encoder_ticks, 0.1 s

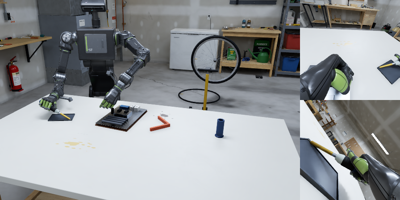R joints 11 15 -16 83 -52 -23 51, 617 -256 801, 68 -29 -67, 73 16 67, 0, tips 65 97 78, 21 30 70, 5 29 60, -11 28 55, -27 37 70. L joints 74 30 -95 57 119 -31 13, 638 95 858, -17 -61 -77, -98 15 10, 0, tips 21 -44 80, 17 -47 124, 6 -44 74, -10 -40 66, -22 -38 60. Torso joints 426. Base. Camera 2140 338 1476, -93 3 -36, 4 100 0
2178,2216,1864,2996,1461,1786,2631,0,65,97,78,21,30,70,5,29,60,-11,28,55,-27,37,70,2891,2385,966,2698,3401,1696,2191,0,21,-44,80,17,-47,124,6,-44,74,-10,-40,66,-22,-38,60,426,0,0,2048

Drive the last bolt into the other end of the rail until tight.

2179,2210,1864,2994,1451,1778,2628,0,64,96,80,22,30,67,5,31,59,-11,29,53,-27,38,67,2891,2385,966,2697,3402,1695,2191,0,22,-44,80,17,-47,124,6,-43,75,-10,-40,65,-22,-38,60,426,0,0,2048
